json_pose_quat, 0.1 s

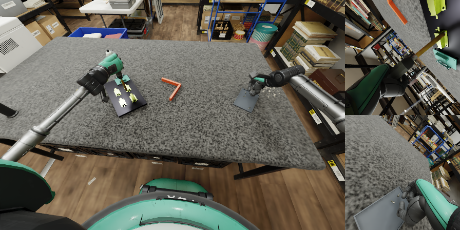R 635 -353 33, -1 0 -100, 100 -6 -1, 1, tips 18 35 106, 19 59 108, 6 43 74, -10 40 66, -21 39 60. L 643 365 185, 81 59 -5, -58 81 11, 0, tips 34 -64 103, 20 -40 66, 5 -38 66, -10 -35 61, -22 -33 59. Base. Camera 136 8 509, 55 7 -83, 10 -99 -1
{"right": {"position": [0.635, -0.353, 0.033], "rotation": [0.003, -0.728, -0.685, 0.002], "gripper": 0.001, "thumb": [0.018, 0.035, 0.106], "index": [0.019, 0.059, 0.108], "middle": [0.006, 0.043, 0.074], "ring": [-0.010, 0.040, 0.066], "little": [-0.021, 0.039, 0.060]}, "left": {"position": [0.643, 0.365, 0.185], "rotation": [0.642, -0.186, 0.701, 0.249], "gripper": 0.000, "thumb": [0.034, -0.064, 0.103], "index": [0.020, -0.040, 0.066], "middle": [0.005, -0.038, 0.066], "ring": [-0.010, -0.035, 0.061], "little": [-0.022, -0.033, 0.059]}, "base": [0.000, 0.000, 0.000]}

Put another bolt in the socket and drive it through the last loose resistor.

{"right": {"position": [0.635, -0.353, 0.032], "thumb": [0.018, 0.035, 0.107], "ring": [-0.010, 0.040, 0.065]}, "left": {"position": [0.644, 0.365, 0.180], "rotation": [0.641, -0.188, 0.701, 0.248], "thumb": [0.034, -0.065, 0.102], "index": [0.021, -0.048, 0.059], "middle": [0.005, -0.045, 0.059], "ring": [-0.010, -0.041, 0.055], "little": [-0.021, -0.040, 0.048]}}
